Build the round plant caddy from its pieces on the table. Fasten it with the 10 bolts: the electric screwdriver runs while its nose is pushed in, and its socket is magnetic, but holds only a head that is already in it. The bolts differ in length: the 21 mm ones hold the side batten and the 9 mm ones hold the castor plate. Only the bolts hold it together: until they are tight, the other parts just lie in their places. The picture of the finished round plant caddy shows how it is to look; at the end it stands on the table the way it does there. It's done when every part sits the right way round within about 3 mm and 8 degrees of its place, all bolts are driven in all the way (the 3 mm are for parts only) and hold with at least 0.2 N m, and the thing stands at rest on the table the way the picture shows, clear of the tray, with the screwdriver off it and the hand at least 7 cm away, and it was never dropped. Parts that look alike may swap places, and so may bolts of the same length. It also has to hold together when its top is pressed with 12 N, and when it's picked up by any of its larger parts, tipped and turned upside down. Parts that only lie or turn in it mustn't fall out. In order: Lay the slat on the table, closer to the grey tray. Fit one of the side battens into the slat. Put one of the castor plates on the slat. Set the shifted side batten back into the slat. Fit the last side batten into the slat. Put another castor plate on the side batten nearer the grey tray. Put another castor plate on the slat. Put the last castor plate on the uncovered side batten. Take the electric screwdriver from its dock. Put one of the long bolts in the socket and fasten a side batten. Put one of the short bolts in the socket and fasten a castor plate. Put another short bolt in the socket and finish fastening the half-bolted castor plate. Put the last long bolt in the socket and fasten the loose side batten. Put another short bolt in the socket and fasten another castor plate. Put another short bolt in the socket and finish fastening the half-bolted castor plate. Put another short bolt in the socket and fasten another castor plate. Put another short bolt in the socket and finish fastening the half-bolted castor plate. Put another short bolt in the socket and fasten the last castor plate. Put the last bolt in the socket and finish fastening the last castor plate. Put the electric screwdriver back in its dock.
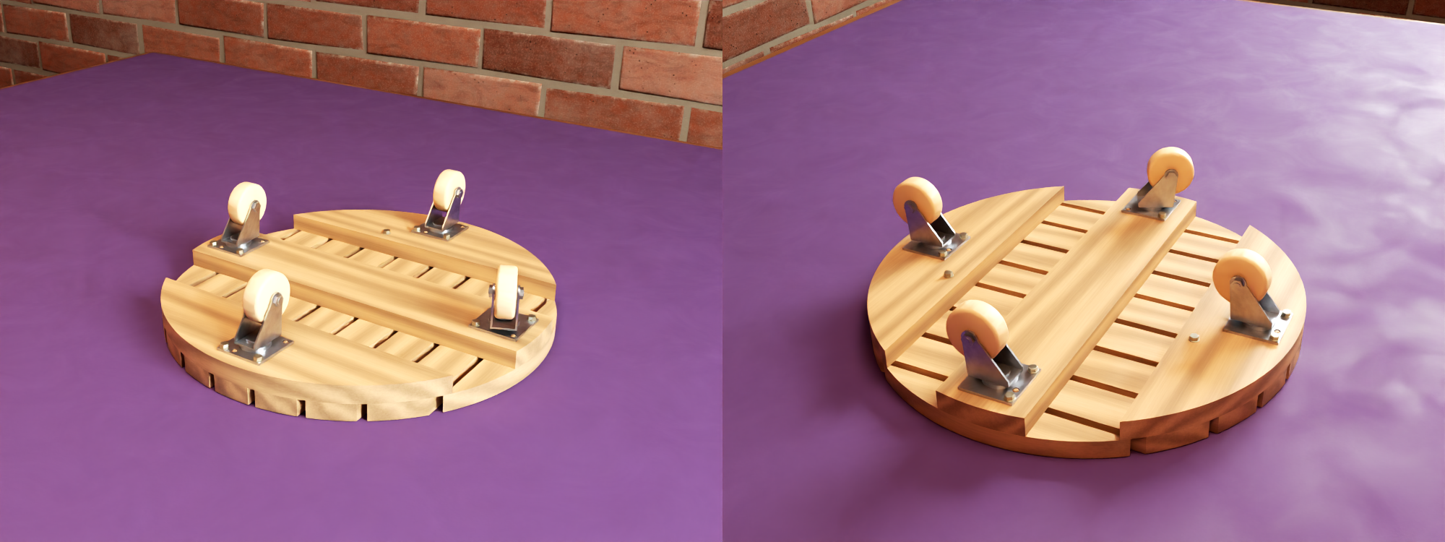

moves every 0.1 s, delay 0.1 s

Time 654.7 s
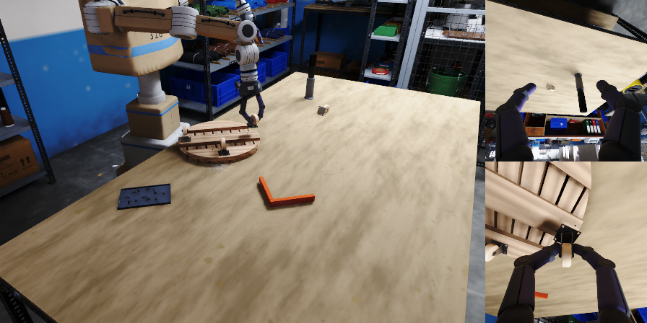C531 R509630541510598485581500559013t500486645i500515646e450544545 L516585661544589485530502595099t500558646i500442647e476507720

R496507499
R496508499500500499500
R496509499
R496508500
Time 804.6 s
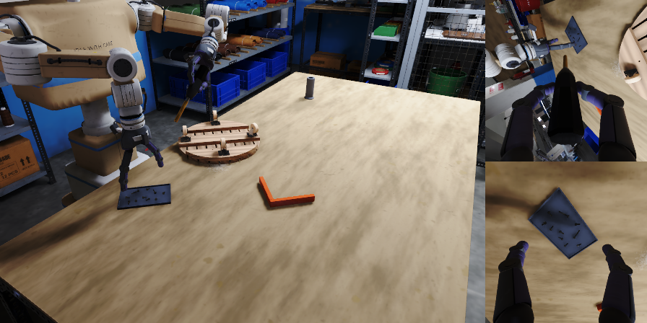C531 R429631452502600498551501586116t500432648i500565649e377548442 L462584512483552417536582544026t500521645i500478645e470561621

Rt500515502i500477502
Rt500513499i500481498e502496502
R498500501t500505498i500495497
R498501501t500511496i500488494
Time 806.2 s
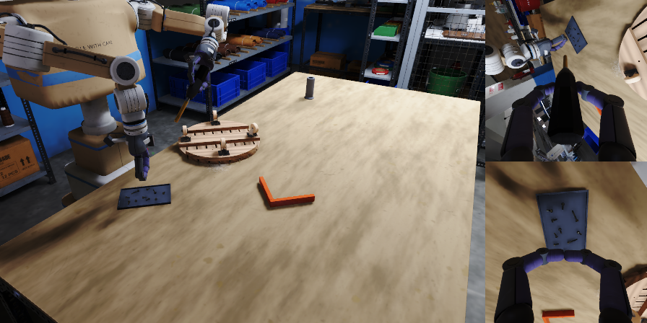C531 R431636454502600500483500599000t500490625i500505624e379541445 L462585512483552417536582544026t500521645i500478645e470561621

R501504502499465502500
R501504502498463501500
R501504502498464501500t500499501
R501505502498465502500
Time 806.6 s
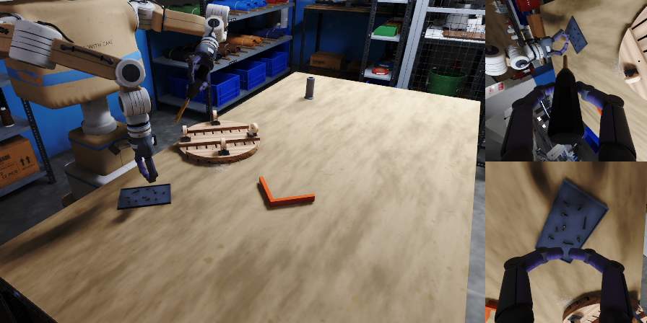C531 R432638455500600499434501575007t500488629i500511630e382540448 L462584512483552417536582544026t500521645i500478645e470561621

R501506503497464502500i500501500
R501506503496464502500e508505511
R500506503495464501500
R500506503494465501500e504509505
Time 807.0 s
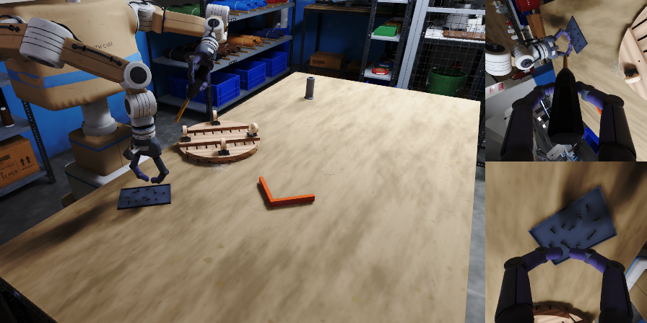C531 R433642457498600494405500530008t500487630i500512630e386540453 L462585512483553417536582544026t500521645i500478645e470562621

R501505502494465500500 Le499496499
R499508502494466500500e503503504
R500506502493469499500
R499508502494475499500e500508498
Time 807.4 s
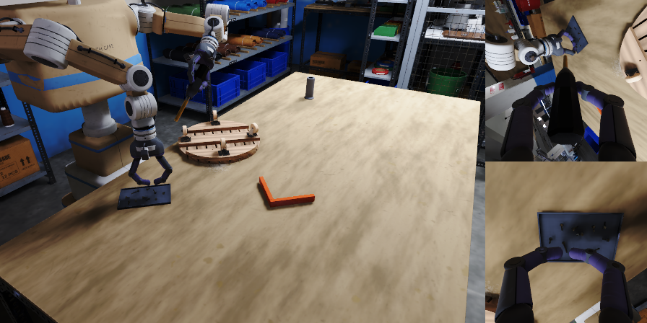C531 R433645458504599485403500478008t500487630i500512630e387541455 L462585512483553417536582544026t500521645i500478645e470562620

R500503501496481498500 Le498497499
R498503501497487499500e499506497
R499501501498493499500
hold
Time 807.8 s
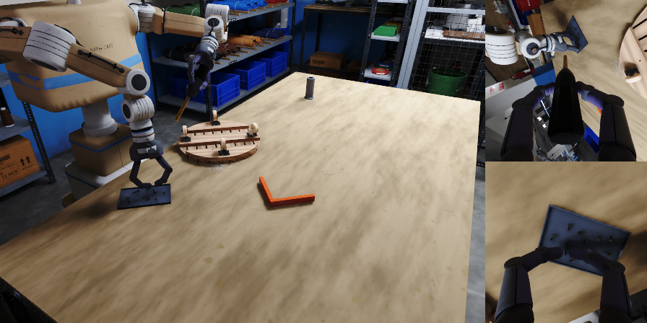C531 R433647458510598481412500453008t500487630i500512630e387543454 L462585512483553417536582544026t500521645i500478645e470562620

hold
hold
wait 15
R498500500
R499502500500499500500
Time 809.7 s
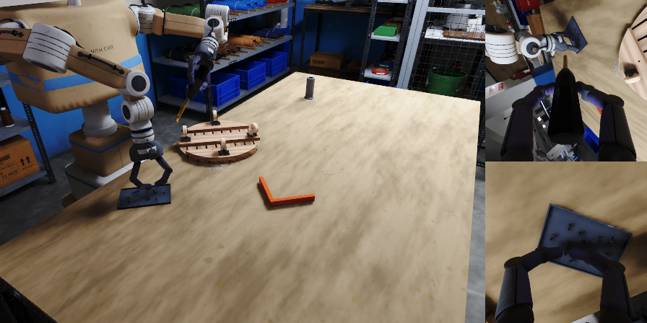C531 R433647458510598480412500452008t500487630i500512630e386544454 L462584512483552417536582544026t500521645i500478645e471562620

R499506500
R498508501500499499500
R498507501e499512498
R498505501
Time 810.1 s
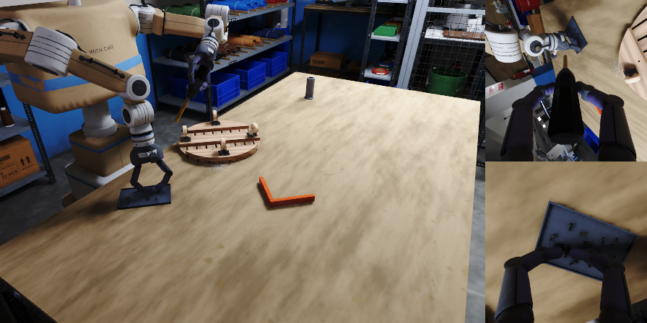C531 R433651458511597481413500451008t500487630i500512630e387545454 L462585512483552417536582544026t500521645i500478645e471562620

R498503500
R499502500
R499500500
hold
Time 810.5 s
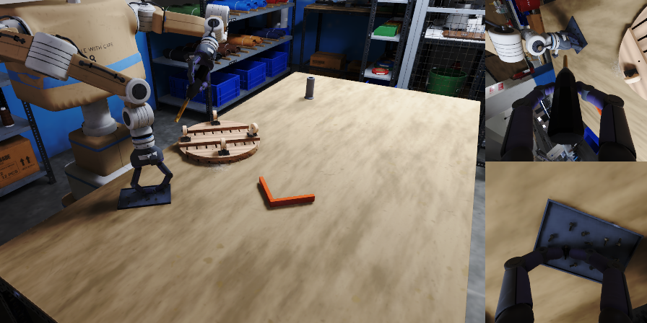C531 R434652458511597481413500451008t500488629i500512630e386548453 L462585512483552417536582544026t500521645i500478645e470562621

hold
hold
Ri500500501
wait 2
Rt500499501
hold
Rt500504501i500495501
Ri500495500
Rt500504500i500495500
R498499501t500504500i500496500
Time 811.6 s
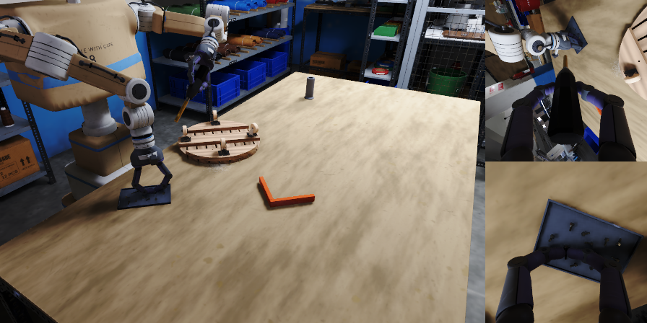C531 R434652459511597481413500451000t500491630i500508630e386548453 L462584512483552417536582544026t500521645i500478645e470562621

R498498500e499505499
R498495500t500501499i500496498
R498494500t500501498i500494496
R499493500t500504497i500492495
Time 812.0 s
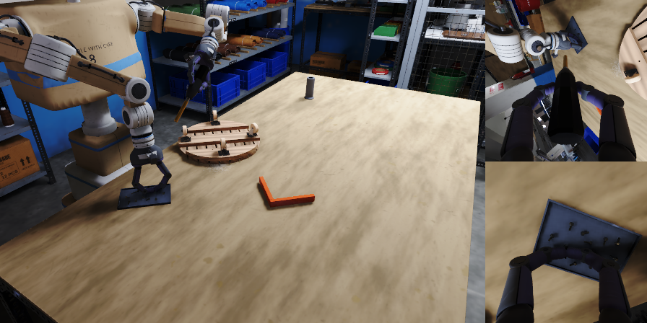C531 R433651459511597481413500451000t500493630i500506631e386549453 L462584512483552417536582544026t500521645i500478645e470561621

R499494500
R499496500t500505497i500492495
Rt500506497i500491495
Rt500506496i500490494
Ri500489493
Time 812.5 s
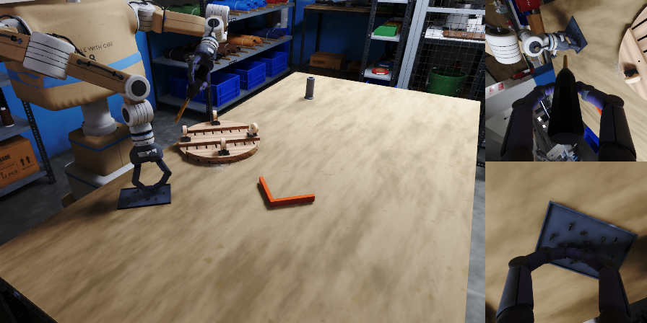C531 R433649459511597481413500451000t500493630i500506631e386547452 L462584512483552417536582544026t500521645i500478645e470561621

Rt500507496i500488493
Rt500507495i500488492
Rt500508495i500487492
Rt500508494i500486491
Rt500509494i500485490
hold
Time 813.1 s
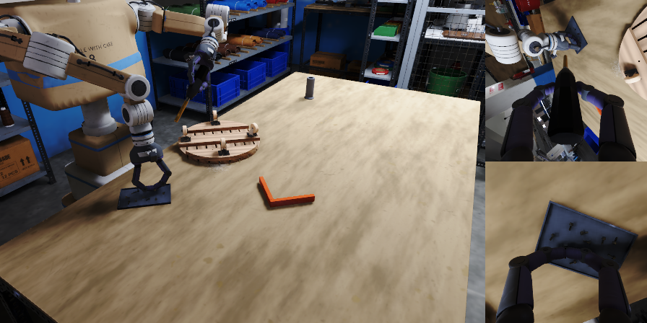C531 R433649459511597481413500451000t500493630i500506631e386547452 L462584512483552417536582544026t500521645i500478645e470561621

Rt500510493i500484489
Ri500484488
Rt500511492i500483487
Ri500482487
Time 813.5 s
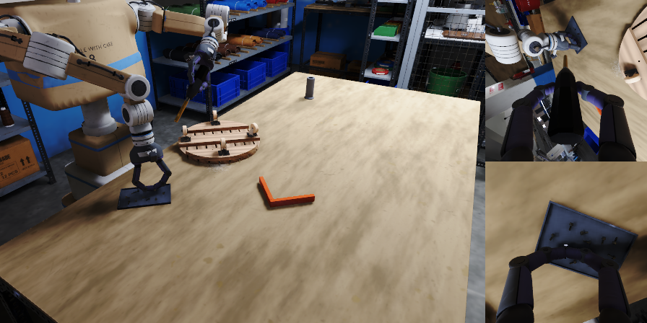C531 R433649459511597481413500451000t500493630i500505631e386547452 L462584512483552417536582544026t500521645i500478645e470561621

hold
Rt500512492i500481486
Rt500511492i500482487
Rt500509494i500486490
Rt500506496i500489493
Rt500504498i500493496
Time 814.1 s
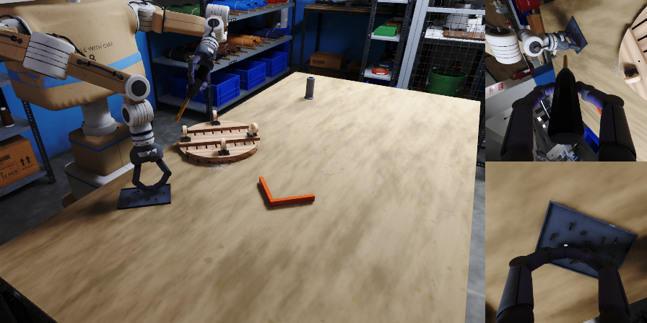C531 R433649459511597481413500451000t500493630i500505631e386547452 L462584512483552417536582544026t500521645i500478645e470561621

Rt500503498i500495496
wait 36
Rt500502499
hold
hold
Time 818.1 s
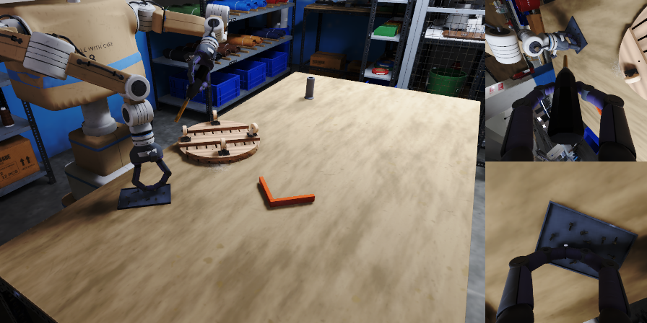C531 R433649459511597481413500451000t500493630i500505631e386547452 L462584512483552417536582544026t500521645i500478645e470561621

hold
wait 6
R498497500500501500500
R498496500501503500500
R499495500501507501500
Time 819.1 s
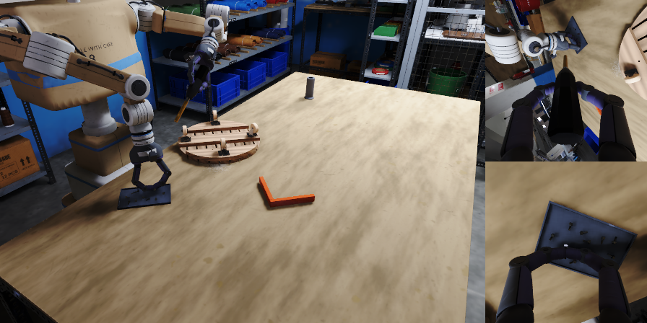C531 R433649459511598481412500452000t500493630i500505630e386547452 L462584512483552417536582544026t500521645i500478645e470561621

R499494499502512501500
R498493499503519501500
R498493500503525501500 L498497500
R498494500503529501500
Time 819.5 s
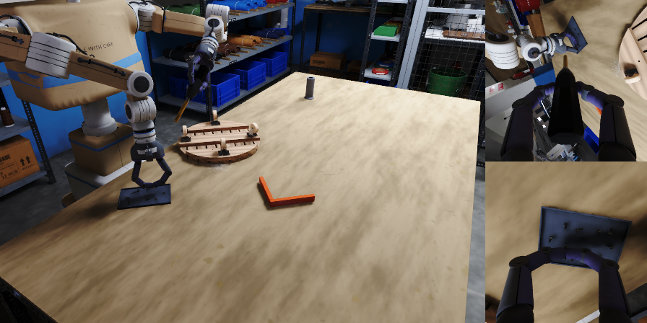C531 R433647458505598482403500474000t500493630i500505630e386547453 L462584512483552417536582544026t500521645i500478645e470561621

R498495499504532501500
R498495499504535501500
R497496499504536500500e505504507
R497496499503535500500e504499505
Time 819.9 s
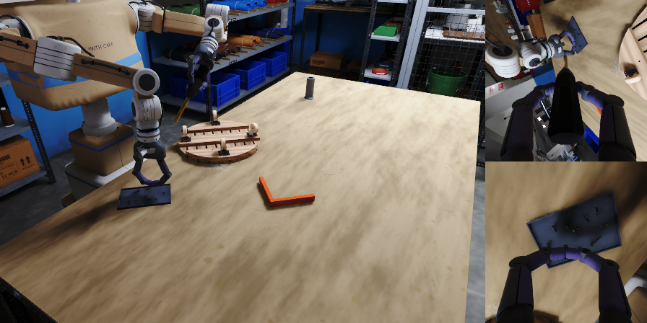C531 R433645458496599488403499524000t500493630i500505630e388550456 L462584512483552417536582544026t500521645i500478645e470561621

R497495498502535500500 Le500501498
R496495498502535500500
R496496498502536499500
R495499499501535500500e501504501 L498500501
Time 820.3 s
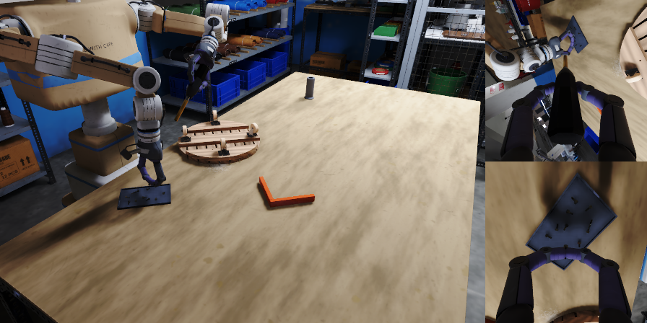C531 R432644457492600495429498571000t500493630i500505630e389549457 L462584512483552417536582544026t500521645i500478645e470561620

R497496499501535501500
R497496499501535501500e502499503
R496497499501535501500
R496497499501536502500e502501503
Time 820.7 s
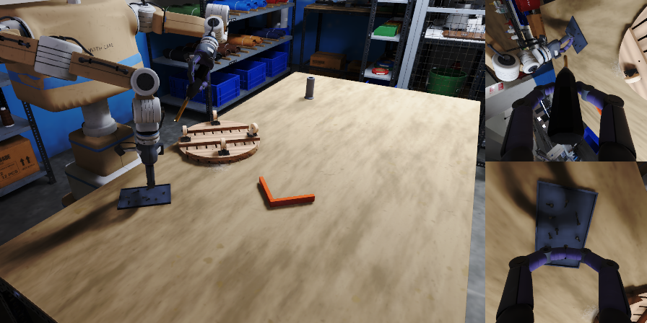C531 R432643456490599501475496597000t500493630i500505630e388550456 L462584512483552417536582544026t500521645i500478645e470562620

R496498499501536503500
R496498499501535504500e503504505
R495498499502535504500
R495498499503534504500e501505502 L498497500
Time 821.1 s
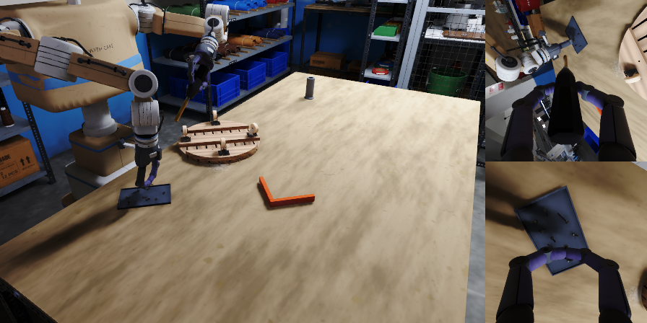C531 R431643455487599509529495595000t500493630i500505630e389550456 L462584512483552417536582544026t500521645i500478645e470562620

R495498499504534504500
R495499500506534504500e498506498
R495500499507535504500e494504492 L499499500
R495499499507534504500 L499498499
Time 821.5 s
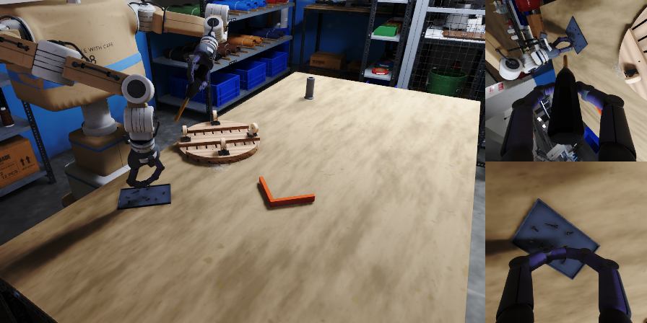C531 R429643455489597523574493567000t500493630i500505630e387552455 L462584512483552417536582544026t500521645i500478645e470562620

R494499499509534503500e484507479 L497500498
R494500499510533502500 L495505495
R493500500511534501500 L493510491501500501500
R494500500512533500500 L490515486
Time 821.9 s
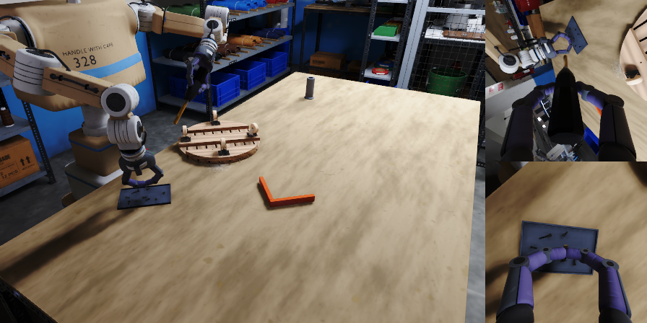C531 R428643455500593538598491520000t500493630i500505630e380555446 L461586510483553417536582544026t500521645i500478645e470563619

R494500499512531499500 L486521481501500502500
R495500500511526498500 L485525478
R496499500509521497500 L485528477501500502500
R498499500506515497500 L484528476501500502500
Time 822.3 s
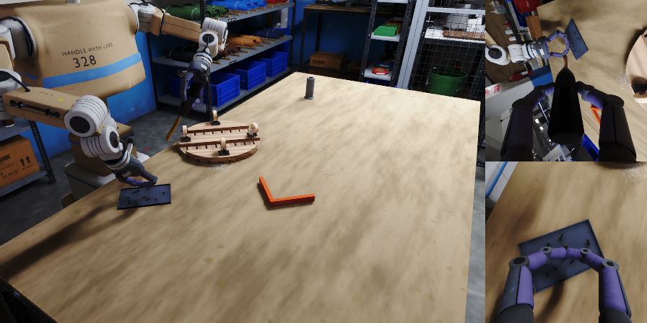C531 R427643455521585548596491475000t500493630i500505630e364563433 L456597501481553418534582546026t500521645i500478645e469568612

R498499501504510498500 L484528476501500502500
R498499502503505499500i500494496 L485525477500500502500
Rt500503498i500493495 L486523479500500501500
Ri500492495 L488518484501499501500
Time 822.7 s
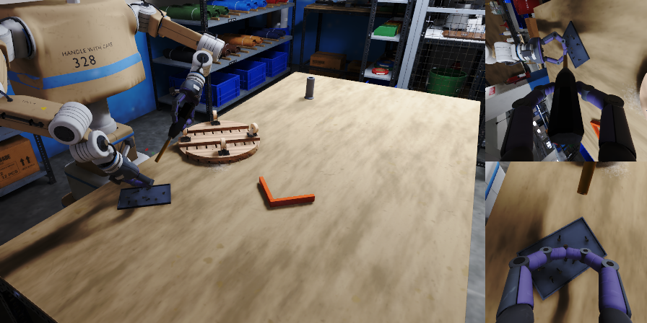C531 R427644455529582550592490462000t500493630i500505630e355567430 L449610490478554418531583546026t500521645i500478645e466575601

R499498501500500500500t500504498 L491512489
Rt500502499i500495496 L493507493
L495503496
L498500499
